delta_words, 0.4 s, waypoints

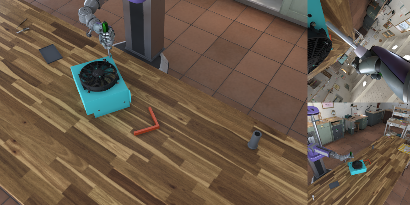R -225 1052 1214, 7 10 -99, 99 10 8, 0, tips 35 65 102, 19 32 75, 5 29 74, -8 26 69, -19 29 64. Base. Camera 1344, 0 77 63, 100 0 0

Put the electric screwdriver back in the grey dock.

R right 96 down 13 near 61 tipnear 1 ccw 1 tipleft 1t499501499i500499498r500500500l502501492 B500500500
